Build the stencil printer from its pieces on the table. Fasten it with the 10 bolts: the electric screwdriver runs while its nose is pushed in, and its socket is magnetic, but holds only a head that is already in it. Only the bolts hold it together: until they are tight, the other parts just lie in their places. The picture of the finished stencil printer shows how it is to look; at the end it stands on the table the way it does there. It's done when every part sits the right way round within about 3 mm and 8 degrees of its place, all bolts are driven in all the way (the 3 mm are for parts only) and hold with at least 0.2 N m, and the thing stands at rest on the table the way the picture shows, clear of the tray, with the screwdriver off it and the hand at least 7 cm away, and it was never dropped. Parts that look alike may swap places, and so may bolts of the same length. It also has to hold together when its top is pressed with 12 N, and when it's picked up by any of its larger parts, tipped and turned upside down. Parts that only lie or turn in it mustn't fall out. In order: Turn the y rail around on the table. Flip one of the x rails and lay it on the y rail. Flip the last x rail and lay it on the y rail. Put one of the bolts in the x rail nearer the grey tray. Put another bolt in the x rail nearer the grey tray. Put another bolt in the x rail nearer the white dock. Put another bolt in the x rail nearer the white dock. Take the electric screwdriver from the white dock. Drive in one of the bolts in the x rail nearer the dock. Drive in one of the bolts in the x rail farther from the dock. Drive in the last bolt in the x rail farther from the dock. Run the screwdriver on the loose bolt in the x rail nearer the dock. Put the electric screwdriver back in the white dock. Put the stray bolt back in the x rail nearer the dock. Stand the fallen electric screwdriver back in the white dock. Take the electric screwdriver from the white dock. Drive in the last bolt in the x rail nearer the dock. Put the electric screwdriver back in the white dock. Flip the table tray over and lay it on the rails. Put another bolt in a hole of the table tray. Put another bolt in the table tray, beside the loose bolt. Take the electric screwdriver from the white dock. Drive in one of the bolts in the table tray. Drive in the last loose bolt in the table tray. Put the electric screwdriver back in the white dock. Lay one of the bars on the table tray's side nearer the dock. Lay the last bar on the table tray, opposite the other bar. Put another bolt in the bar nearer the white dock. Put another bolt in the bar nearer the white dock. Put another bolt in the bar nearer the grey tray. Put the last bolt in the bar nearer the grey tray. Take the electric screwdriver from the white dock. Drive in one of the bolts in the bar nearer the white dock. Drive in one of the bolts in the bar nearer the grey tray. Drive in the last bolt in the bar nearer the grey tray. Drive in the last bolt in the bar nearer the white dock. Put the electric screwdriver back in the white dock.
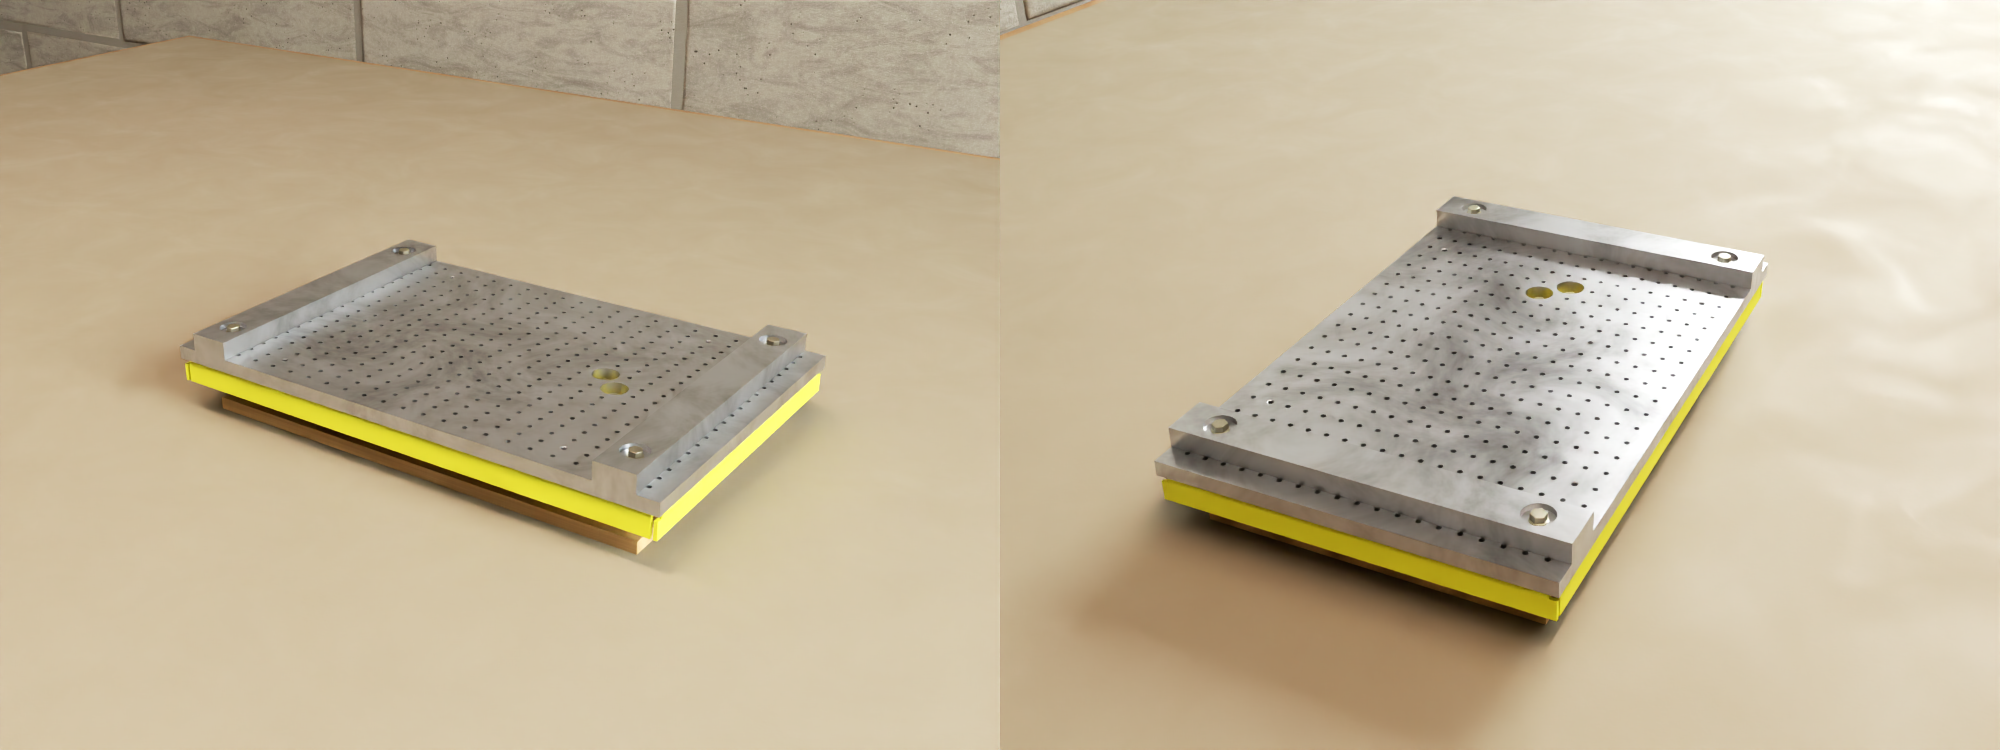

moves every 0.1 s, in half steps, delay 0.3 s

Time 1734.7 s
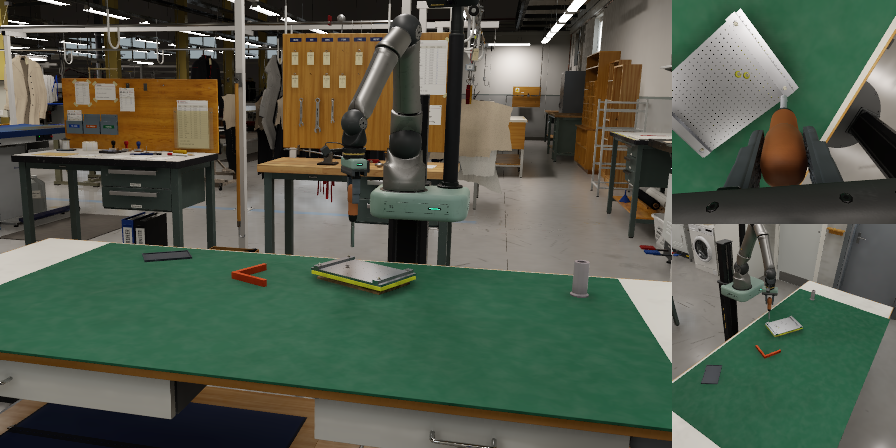C511 R517584739501600499471501596034e557456782

hold
hold
hold
hold
hold
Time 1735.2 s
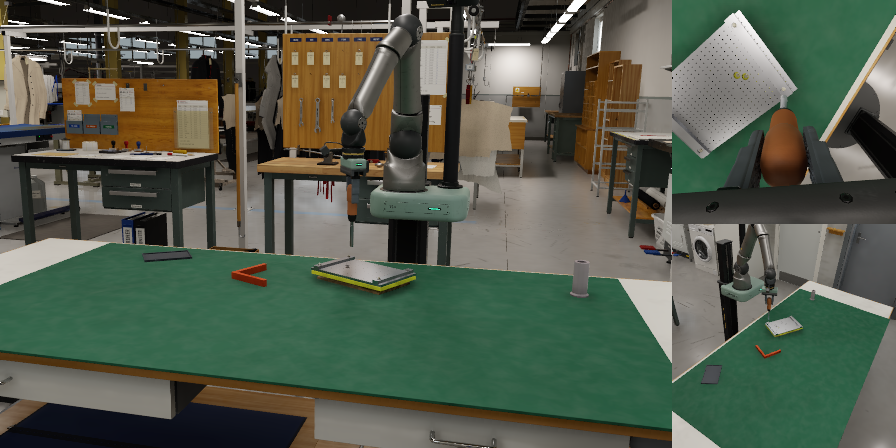C511 R517584739500600499471501596034e558456782

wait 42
R498504500
R498510500
R494518499
R492522498
R492522498
R496516499
R500510500
hold
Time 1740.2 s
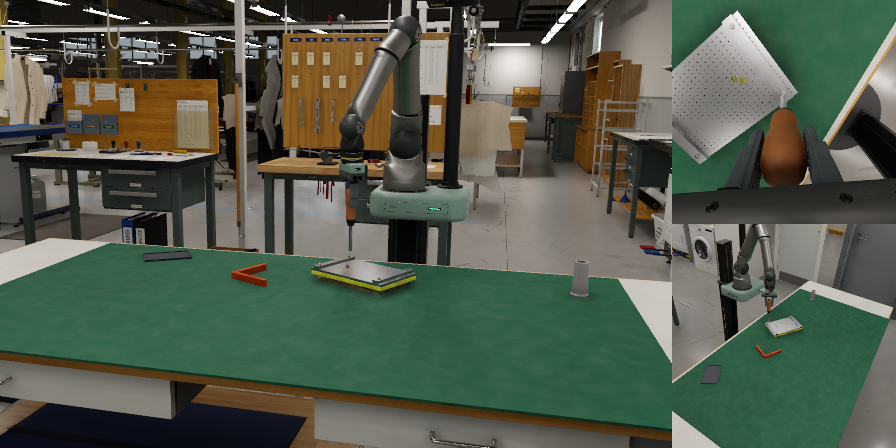C511 R516588739500600499471501596034e556458778

R500502500
R500504500
hold
R500500500
R502502500
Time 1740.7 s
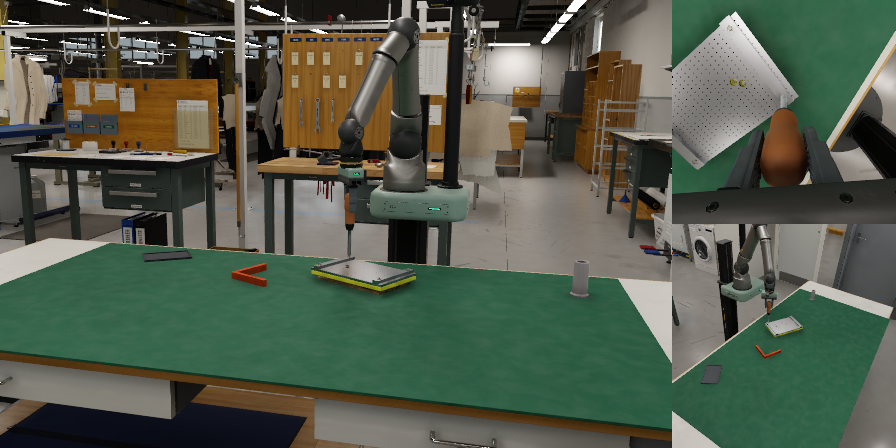C511 R515590739500600499471501596034e555459775

hold
hold
R500504500
R500506500
hold
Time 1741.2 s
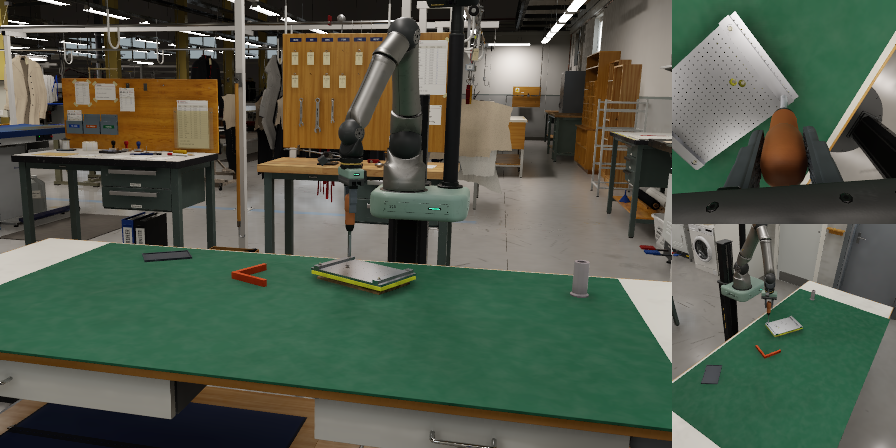C511 R515591739500600499471501596034e555459775

hold
R502504500
hold
R500506500
R500506500
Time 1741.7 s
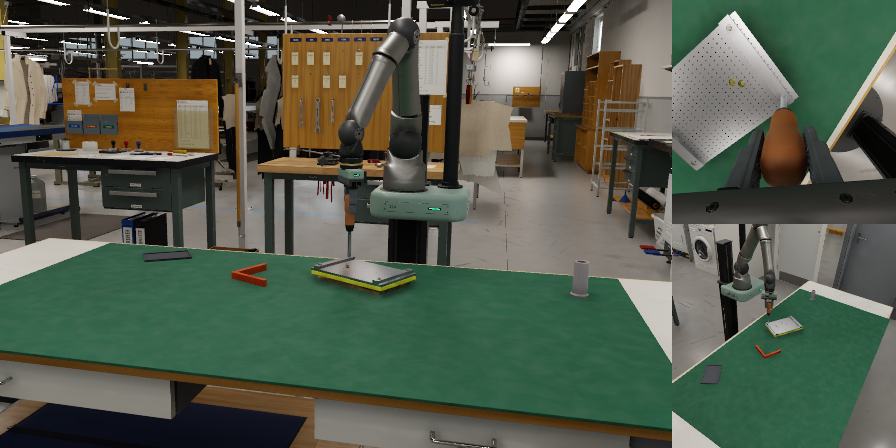C511 R515591739500600499471501596034e555459775

hold
R502506500
hold
R500506500
R500506500
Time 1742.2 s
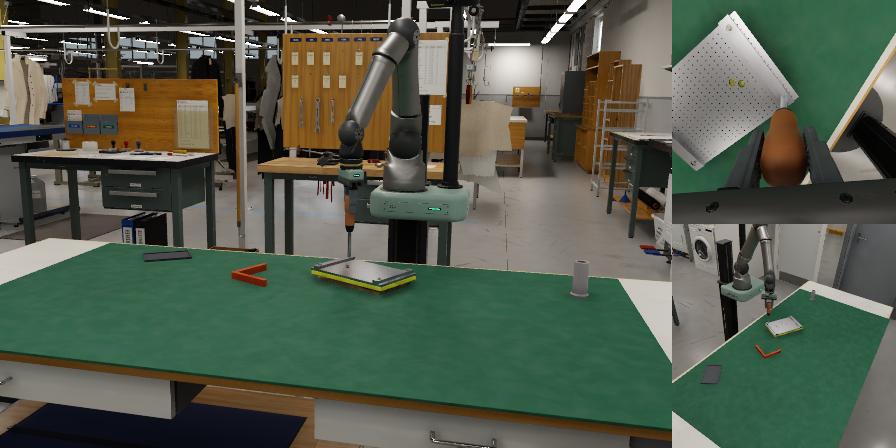C511 R515591739500600499471501596034e555459775

R500508500e490502498
R502508500
hold
hold
R500508500
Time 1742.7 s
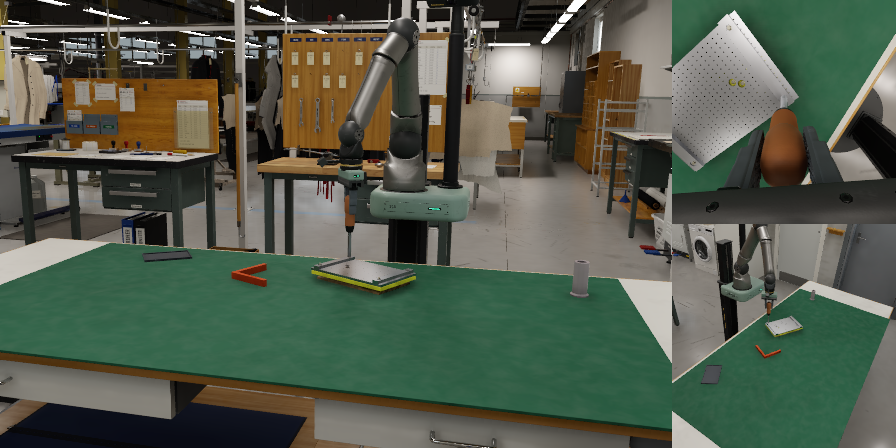C511 R515592739500600499471501596034e554459774

hold
hold
R502508500
hold
R500508500
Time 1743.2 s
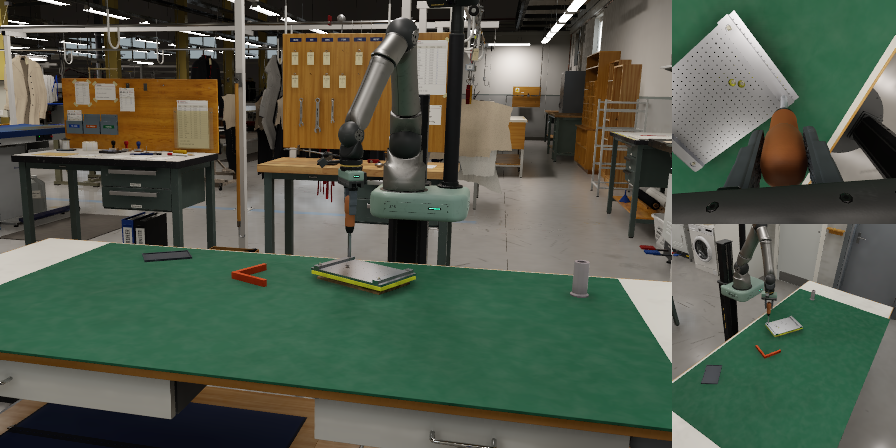C511 R515592739500600499471501596034e553459774

R500508500
hold
R502510500
hold
hold
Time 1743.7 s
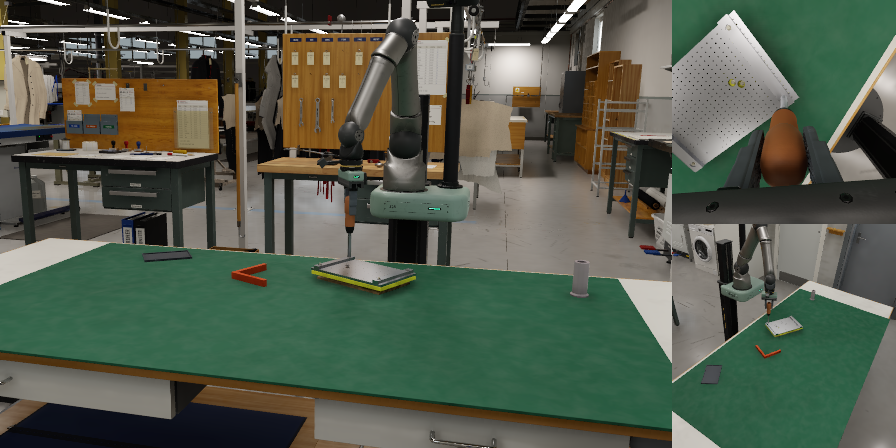C511 R515592739500600499471501596034e553459774

hold
R500510500
hold
R500512500
hold
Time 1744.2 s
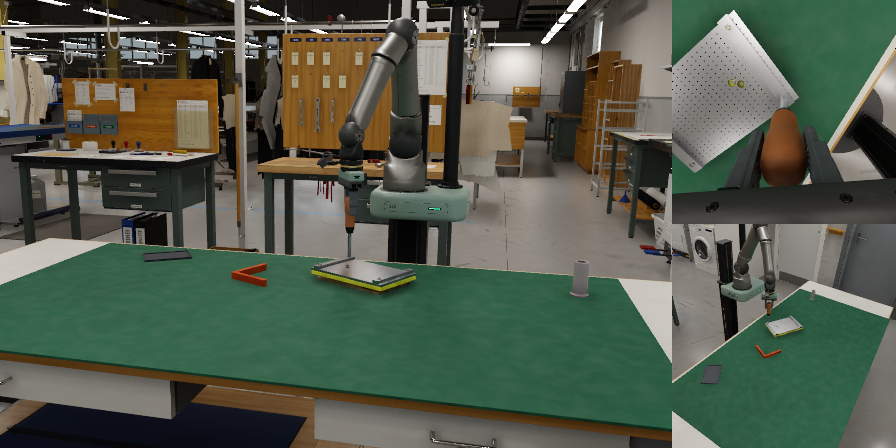C511 R516593739500600499471501596034e553459774

hold
R500512500
hold
R502512500
hold
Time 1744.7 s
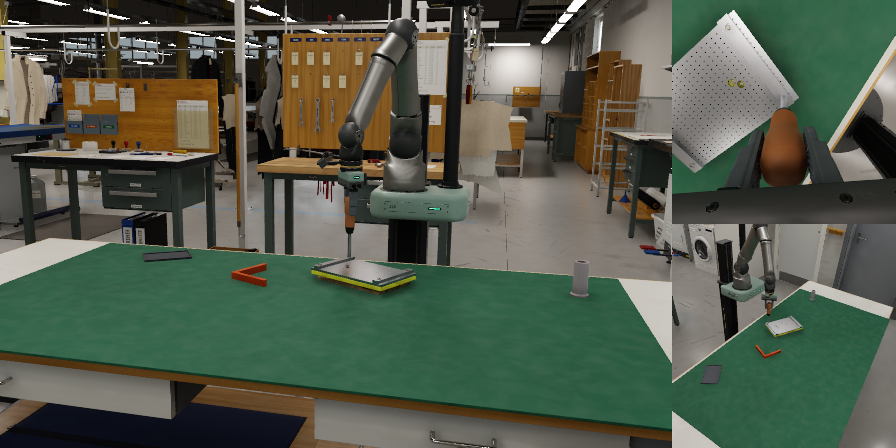C511 R515593739500600499471501596034e553460774

hold
hold
hold
hold
hold
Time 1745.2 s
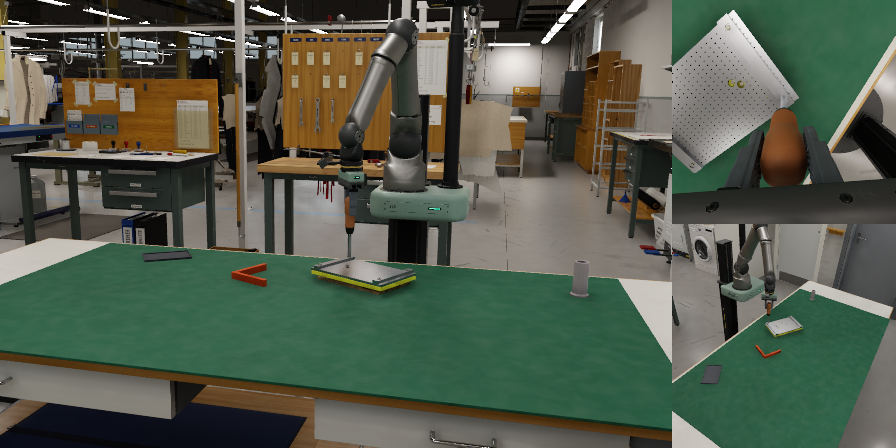C511 R515593739500600499471501596034e553460774

hold
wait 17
R500508500
R500506500
R500502500
R500496500
